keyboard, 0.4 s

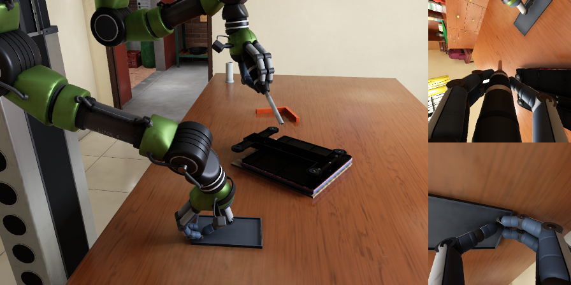R -38 504 611, -25 96 13, -93 -20 -31, 6, tips 0 -12 130, 12 11 130, -12 11 131. L 110 233 832, 38 66 -65, -32 75 58, 19, tips 0 21 145, 12 -16 146, -12 -14 145. Base. Camera 511, -1 42 91, 100 2 0

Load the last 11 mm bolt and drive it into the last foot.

R> f3 x6 thumb 0 4 0 index 0 -4 0 middle 0 -2 0 L> x15
